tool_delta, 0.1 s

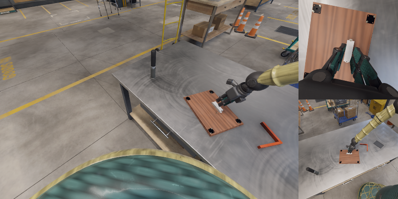R 449 582 468, -14 96 26, 97 8 23, 24. Camera 663, 0 77 64, 100 0 0

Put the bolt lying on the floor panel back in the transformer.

R494499496505524513488
